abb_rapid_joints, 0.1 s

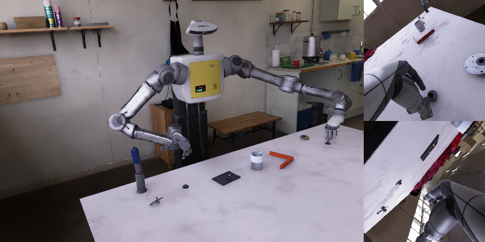R joints -16 51 -41 124 -67 -67 9, 430 -389 889, 57 -82 -1, 82 57 -10, 104, tips 9 -10 133, 25 109 136, 6 112 135, -11 113 132. L joints 32 60 -26 64 103 -79 -82, 593 532 786, 0 1 -100, -25 97 1, 8, tips 17 -33 122, 18 -68 124, 7 -47 80, -11 -44 72. Torso joints 726. Base. Camera 1564 -898 1427, -86 43 -29, 46 88 -7
T_ROB_R: MoveAbsJ [-15.5,51.1,-41.4,123.9,-67.2,-66.6,9.5], vmax, fine, tool0;
T_ROB_R: g_MoveTo 103.7;
T_ROB_R: Set_thumb [8.7,-10.1,133.0];
T_ROB_R: Set_index [24.8,109.2,135.9];
T_ROB_R: Set_middle [6.4,112.4,135.3];
T_ROB_R: Set_ring [-11.1,112.8,131.6];
T_ROB_L: MoveAbsJ [31.6,60.1,-26.2,63.8,102.6,-78.9,-82.3], vmax, fine, tool0;
T_ROB_L: g_MoveTo 8.1;
T_ROB_L: Set_thumb [16.8,-33.2,122.0];
T_ROB_L: Set_index [18.3,-68.0,123.7];
T_ROB_L: Set_middle [7.1,-47.0,79.9];
T_ROB_L: Set_ring [-10.8,-43.7,71.6];
Set_torso [725.7];
Set_base [0.0,0.0,0.0];

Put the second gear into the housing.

T_ROB_R: MoveAbsJ [-15.5,51.2,-41.4,123.8,-67.1,-66.5,9.4], vmax, fine, tool0;
T_ROB_R: Set_thumb [8.8,-10.2,133.2];
T_ROB_R: Set_index [24.6,111.8,134.5];
T_ROB_R: Set_middle [6.2,112.4,135.6];
T_ROB_R: Set_ring [-11.2,113.0,131.5];
T_ROB_L: MoveAbsJ [30.7,59.7,-26.1,63.9,102.5,-78.2,-82.9], vmax, fine, tool0;
T_ROB_L: g_MoveTo 8.2;
T_ROB_L: Set_thumb [17.0,-33.1,122.0];
T_ROB_L: Set_index [18.2,-68.0,123.6];
T_ROB_L: Set_middle [7.1,-47.1,80.0];
Set_base [0.1,0.0,0.0];
